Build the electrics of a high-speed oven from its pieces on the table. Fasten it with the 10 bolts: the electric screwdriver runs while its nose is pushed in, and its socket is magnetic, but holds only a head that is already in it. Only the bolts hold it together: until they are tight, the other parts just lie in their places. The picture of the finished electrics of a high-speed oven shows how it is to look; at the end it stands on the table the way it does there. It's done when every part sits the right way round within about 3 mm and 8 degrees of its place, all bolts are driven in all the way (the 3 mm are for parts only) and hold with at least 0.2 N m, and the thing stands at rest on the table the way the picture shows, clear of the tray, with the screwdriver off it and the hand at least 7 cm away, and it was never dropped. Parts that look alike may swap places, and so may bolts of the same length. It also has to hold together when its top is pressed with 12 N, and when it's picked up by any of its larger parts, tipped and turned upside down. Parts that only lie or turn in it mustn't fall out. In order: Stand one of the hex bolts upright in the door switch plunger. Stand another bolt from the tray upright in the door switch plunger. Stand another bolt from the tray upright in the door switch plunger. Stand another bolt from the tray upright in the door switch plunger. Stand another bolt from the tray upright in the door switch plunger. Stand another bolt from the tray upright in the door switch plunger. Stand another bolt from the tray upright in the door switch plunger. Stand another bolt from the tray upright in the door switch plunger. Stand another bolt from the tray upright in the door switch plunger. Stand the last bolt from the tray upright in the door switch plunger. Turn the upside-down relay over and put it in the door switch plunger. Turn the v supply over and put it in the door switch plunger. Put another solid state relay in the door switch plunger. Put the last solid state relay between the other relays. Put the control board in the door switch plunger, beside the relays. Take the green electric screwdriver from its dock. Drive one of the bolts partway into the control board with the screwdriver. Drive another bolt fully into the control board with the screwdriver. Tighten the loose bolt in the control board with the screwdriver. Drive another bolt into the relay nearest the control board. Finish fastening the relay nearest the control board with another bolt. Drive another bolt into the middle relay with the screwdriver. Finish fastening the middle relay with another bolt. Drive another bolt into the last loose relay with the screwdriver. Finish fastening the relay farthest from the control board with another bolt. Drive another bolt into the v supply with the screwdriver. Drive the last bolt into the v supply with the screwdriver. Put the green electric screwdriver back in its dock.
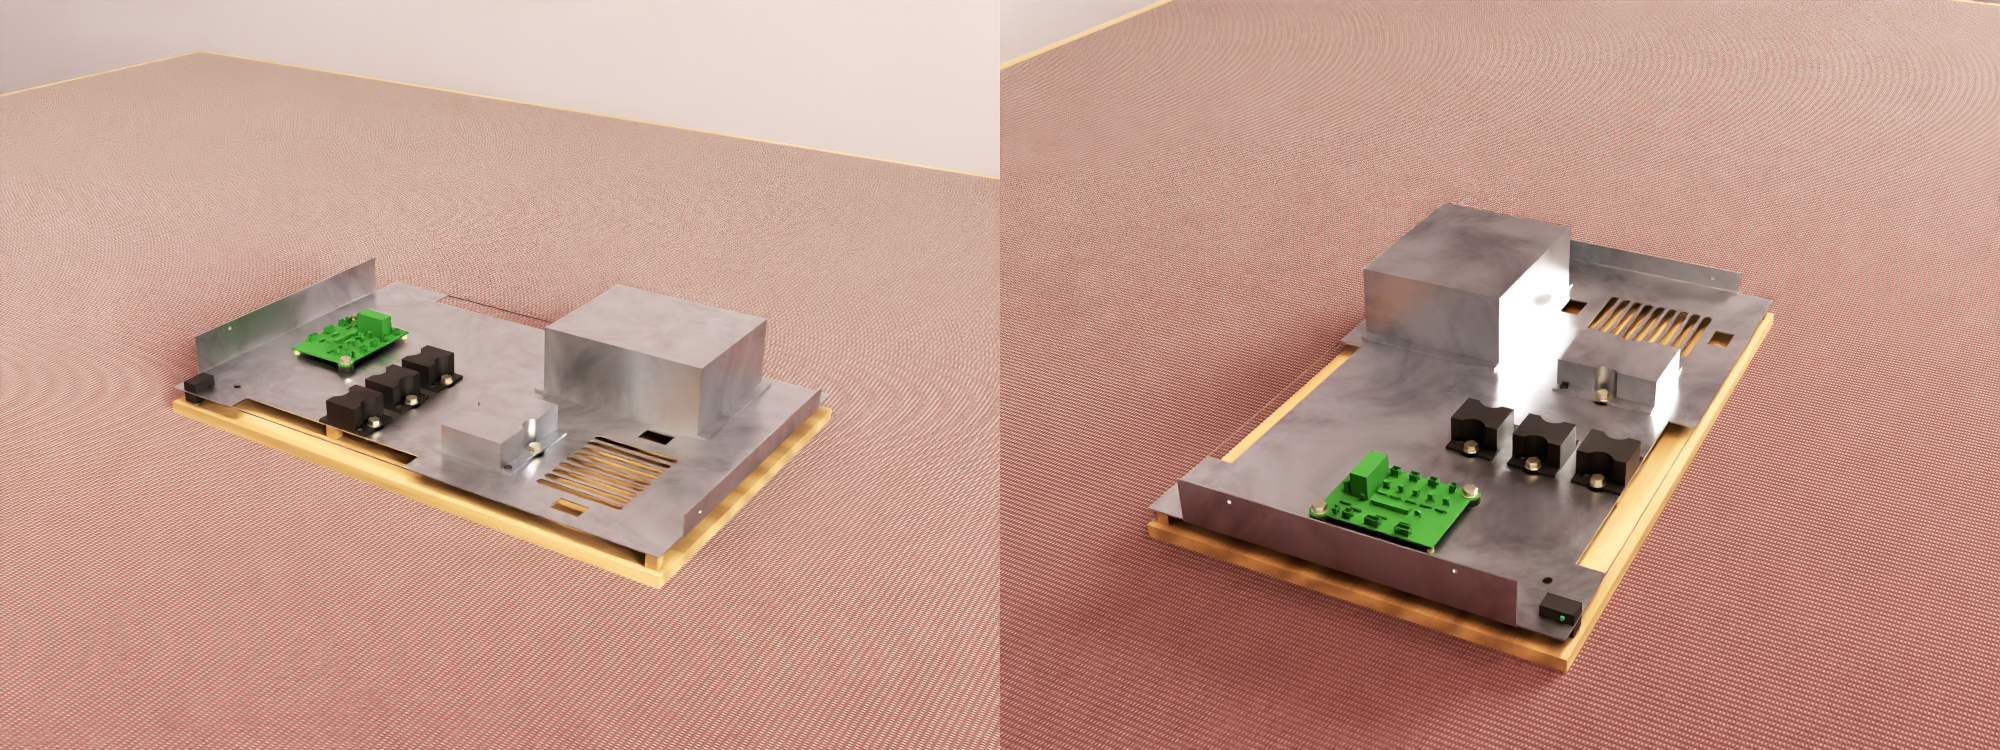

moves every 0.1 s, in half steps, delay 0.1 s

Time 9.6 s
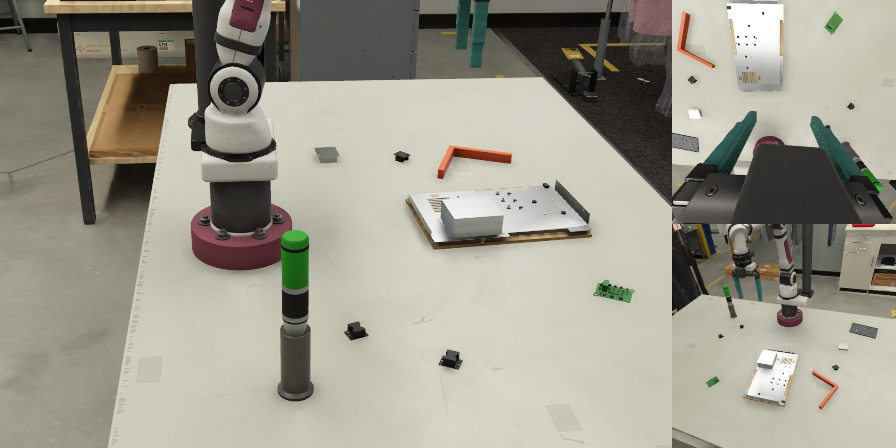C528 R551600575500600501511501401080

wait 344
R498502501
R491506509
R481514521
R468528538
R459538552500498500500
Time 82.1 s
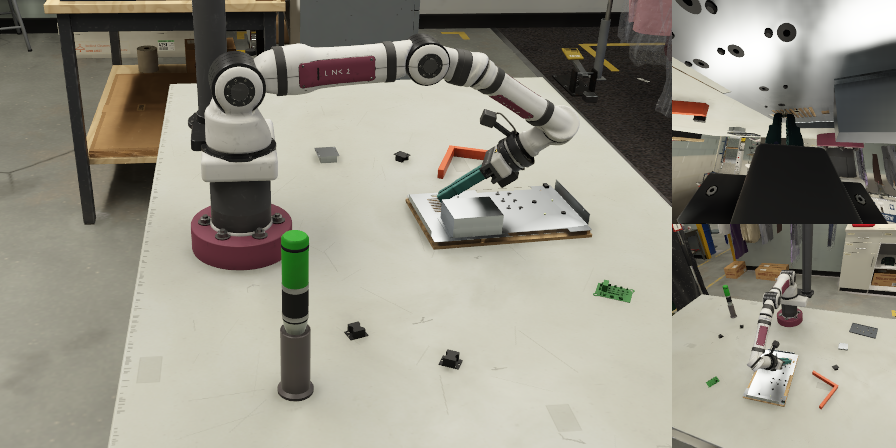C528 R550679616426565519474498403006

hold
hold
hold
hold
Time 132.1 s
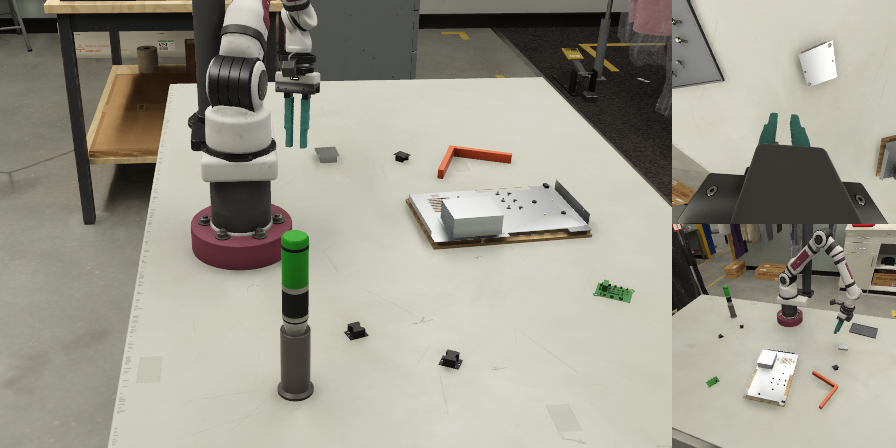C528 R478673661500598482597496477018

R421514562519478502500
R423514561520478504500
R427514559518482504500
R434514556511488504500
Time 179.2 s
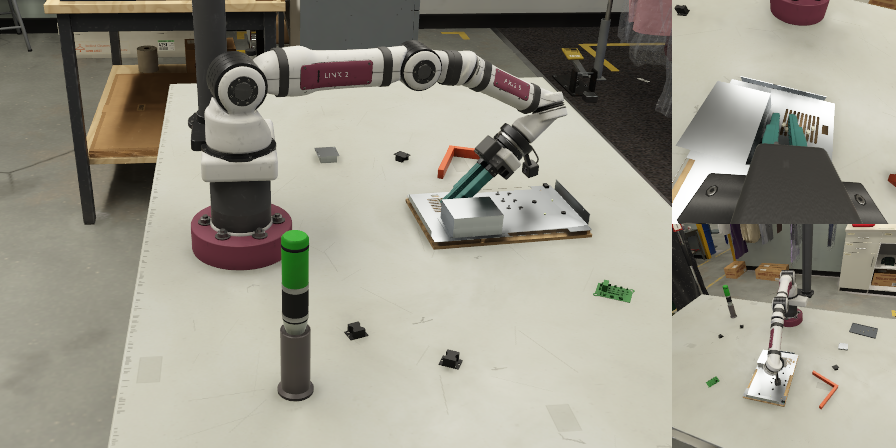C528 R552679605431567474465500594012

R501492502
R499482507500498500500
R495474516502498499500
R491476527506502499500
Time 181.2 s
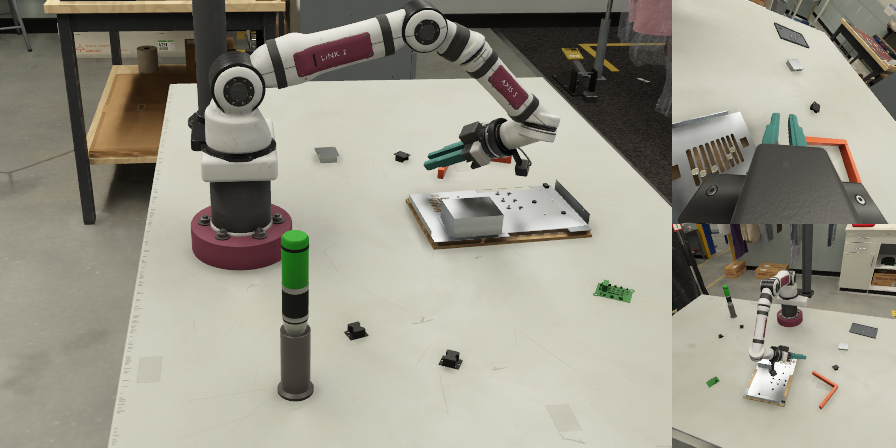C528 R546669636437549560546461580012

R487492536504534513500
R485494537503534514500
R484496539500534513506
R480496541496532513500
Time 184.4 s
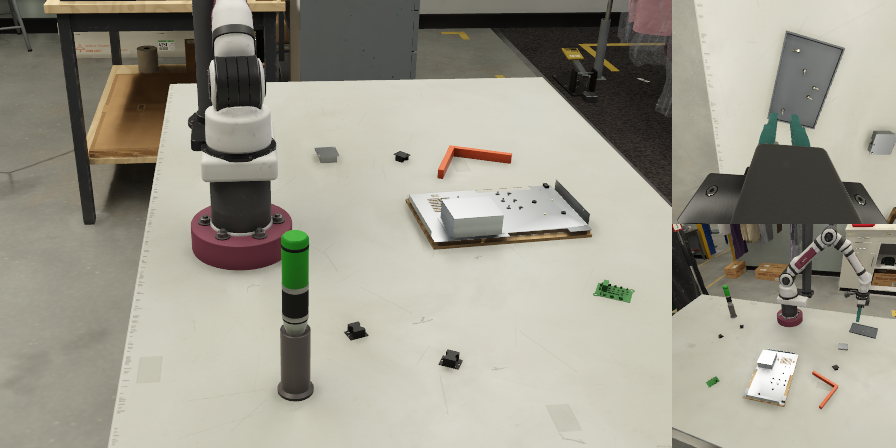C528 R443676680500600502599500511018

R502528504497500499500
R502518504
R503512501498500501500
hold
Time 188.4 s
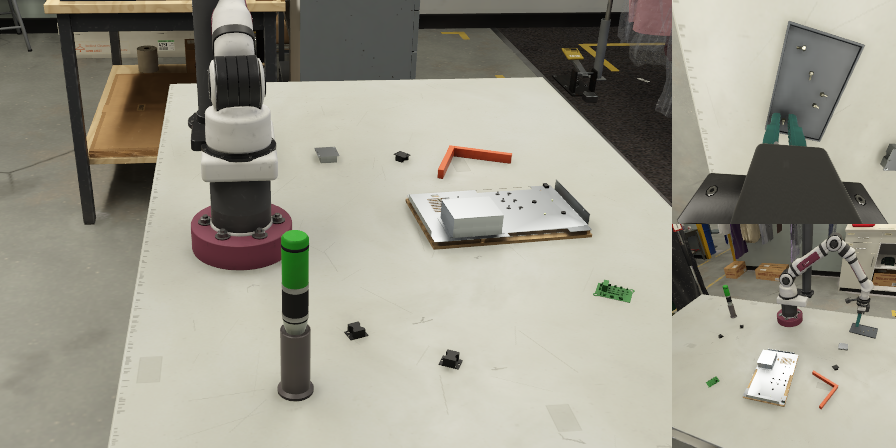C528 R444683681500600499599500511011

hold
R500502500
R500502500502502499496
hold
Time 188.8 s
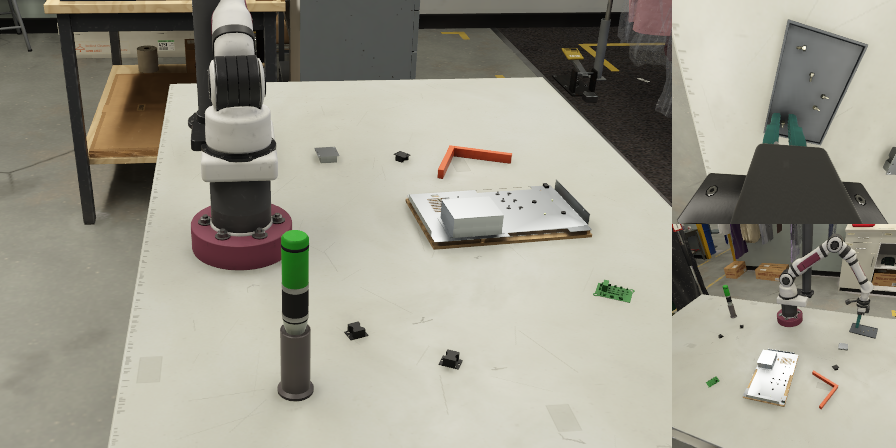C528 R444683681500600500599500510011

R500502500500500500496
hold
R500502500500500500497
hold
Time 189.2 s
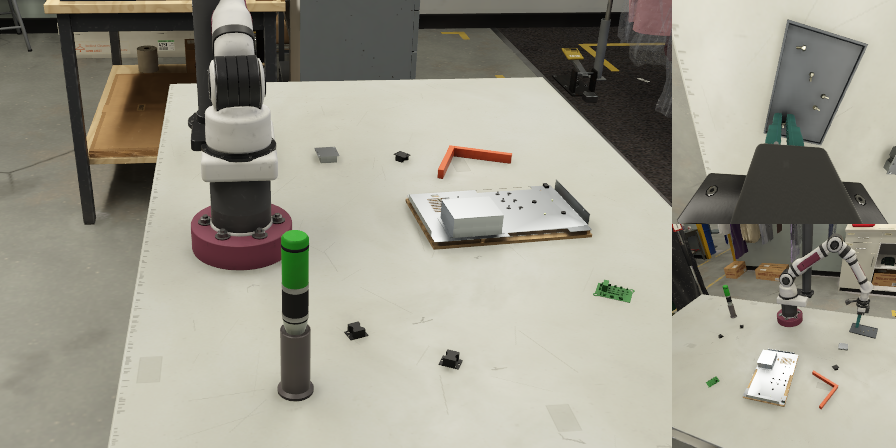C528 R444684681500600500599500510006

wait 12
R500500500
R498498501
R500492500
R504482498
R509476496
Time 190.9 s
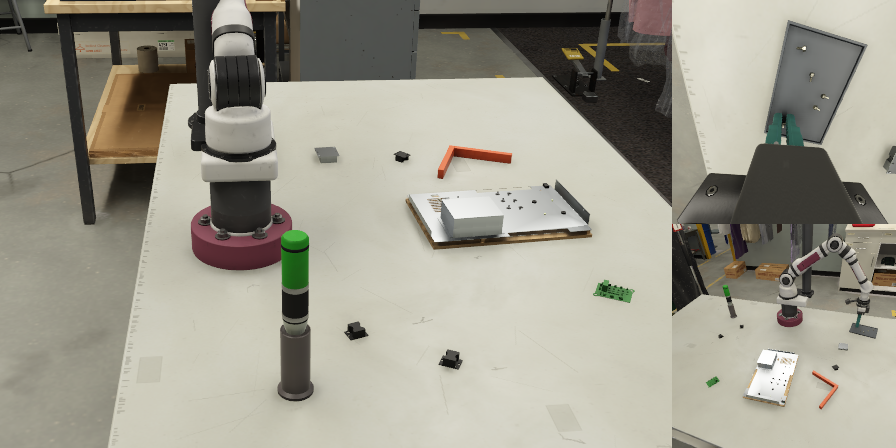C528 R444682681500600500599500510006

R521476492503498496500
R534478487505494493500
R542482486510486488500
R546486486513480485500
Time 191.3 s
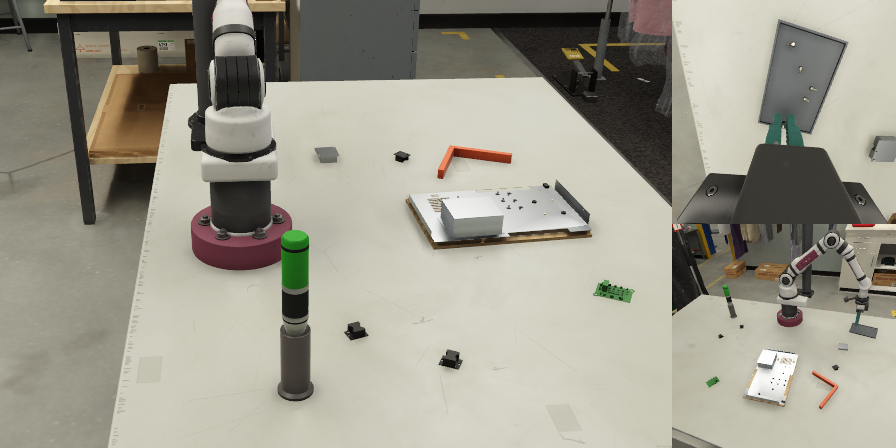C528 R450677679503600504599496513006

R547488483513474485500
R549490482513472487500
R557492480514472488500
R564490477515472490500
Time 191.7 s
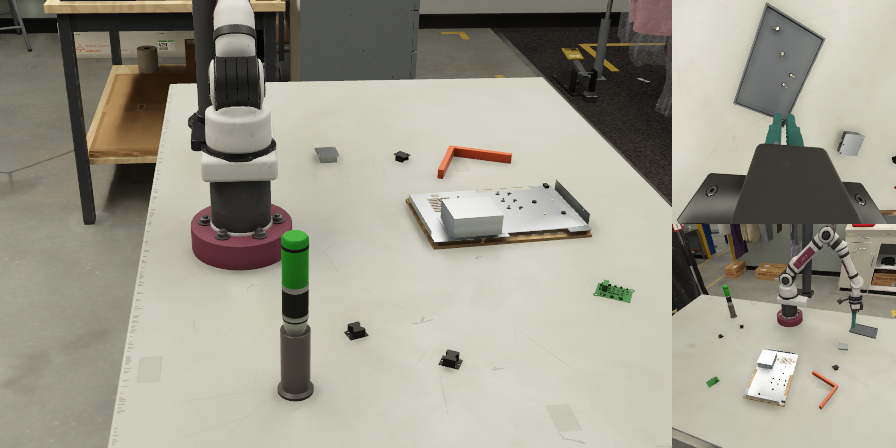C528 R460675675511598516594484531006

R569486472516472496500
R573486468516474501500
R577488466517478503500
R580488467519484506500
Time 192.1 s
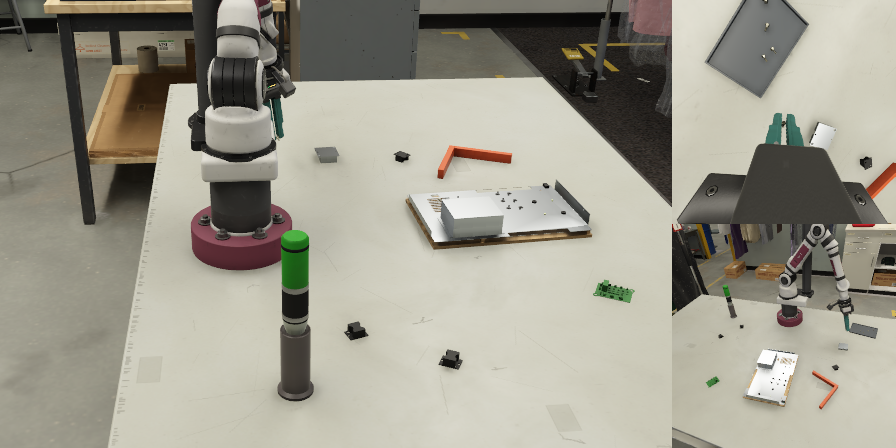C528 R476672669507595530586478547006

R580490467520488508500
R578492468518492509500
R573494468519494511500
R572494469518496513500
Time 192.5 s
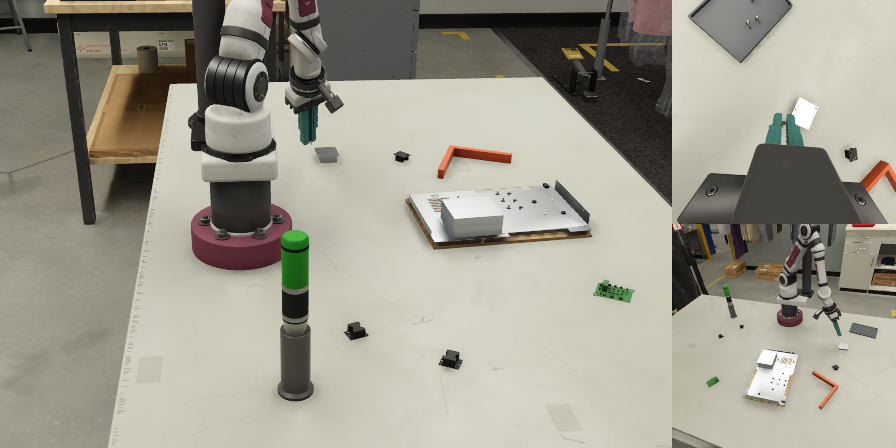C528 R492671662497590544583478551006

R570496470516498514500
R569498468519496515500
R571498462520492517500
R571498458519488515500
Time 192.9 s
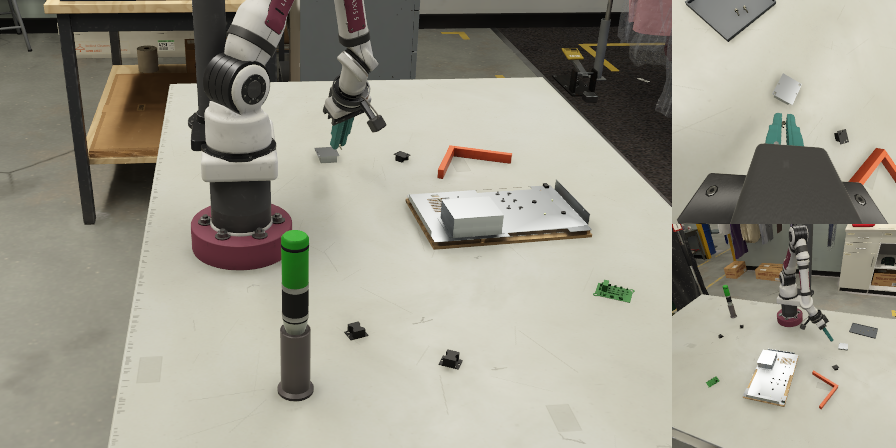C528 R507670655484581556583480552006

R564500454519482511500
R560500454518476509500
R552502456512472505500
R545506460507468501500
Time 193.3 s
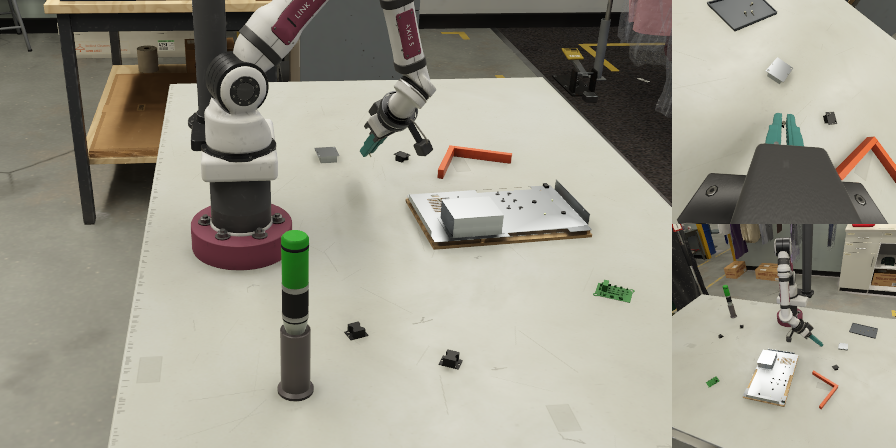C528 R520669645468571563576480561006

R540506464505468497500
R537506466502468495500
R531504469499466494500
R528504470496466493500
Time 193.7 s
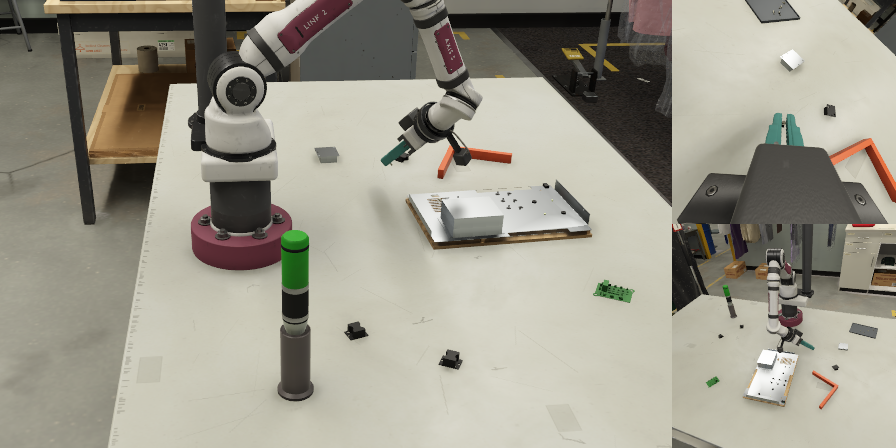C528 R528670637454569556559476578006

R524504472494468492500
R522504473492468493500
R521504474490468494500
R520502472490468494500
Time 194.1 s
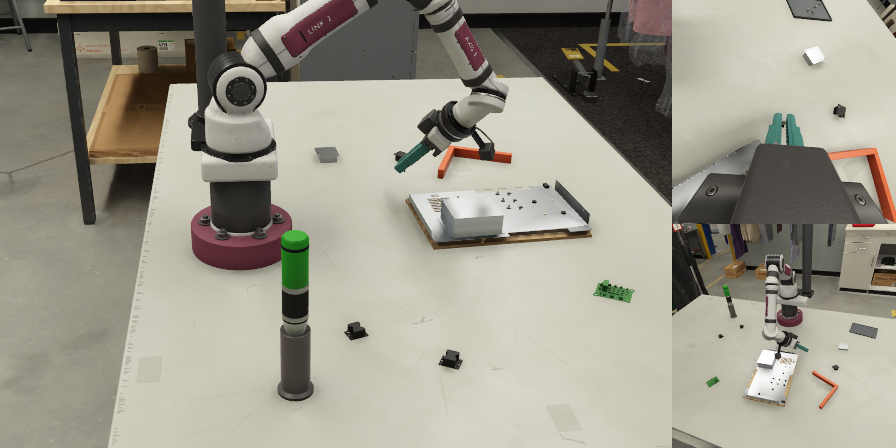C528 R533671630445574540536478591006

R518502473488468495500
R519504475486470494500
R519504475486470494500
R517504476484470495500
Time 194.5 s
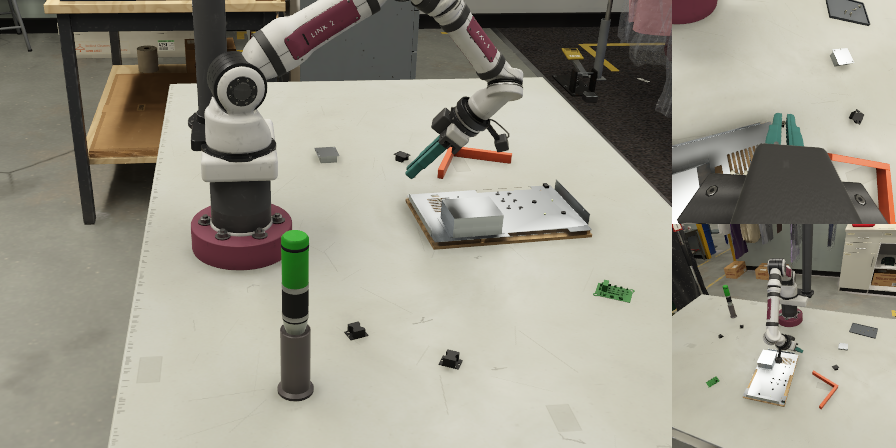C528 R537672625442579519513486598006

R516504474485472496500
R520502472485474496500
R525502465487484496500
R529504459490496498500
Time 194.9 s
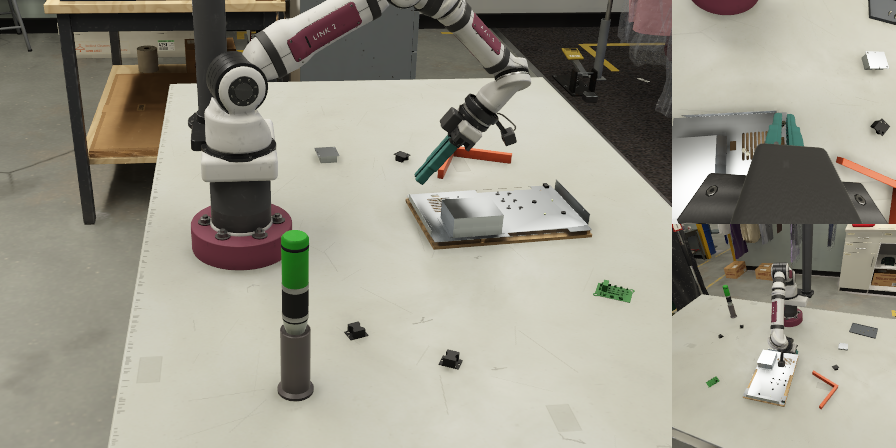C528 R542672617442582498493498600006

R528508462495506498500
R523512466497510499500
R514514475499508498500
R508514485500504500500
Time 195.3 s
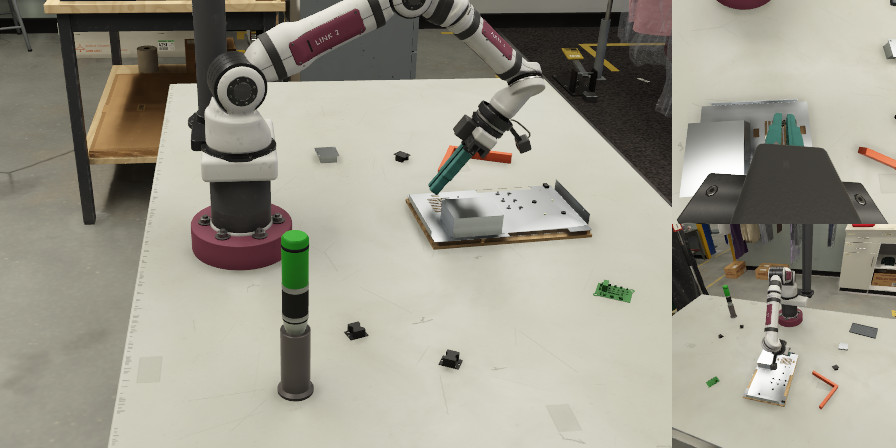C528 R547674610442582498497500600006

R505512493500502500500
R504510498
hold
hold
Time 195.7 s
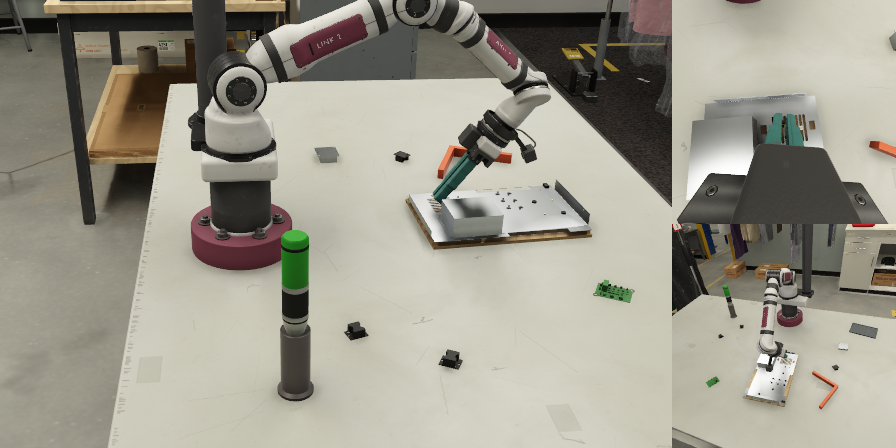C528 R548676609442582499499500600006

hold
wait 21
R502502499
R504506498
R506508499
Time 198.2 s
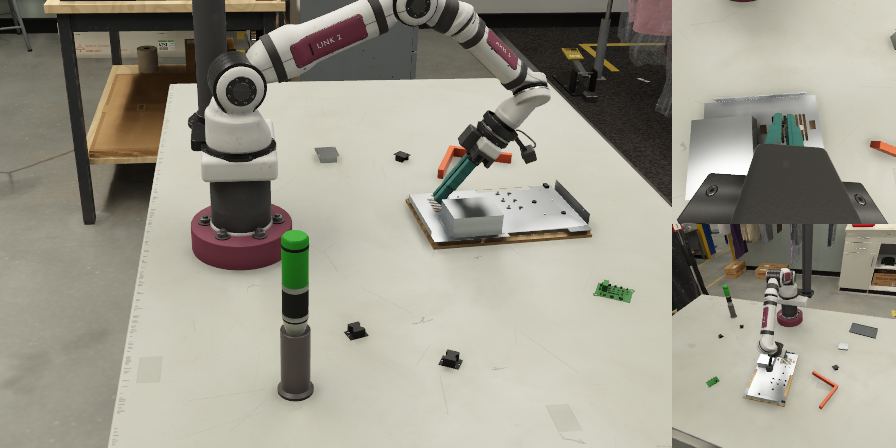C528 R548677609442582499499500600006

R506508499
hold
R501502502
hold
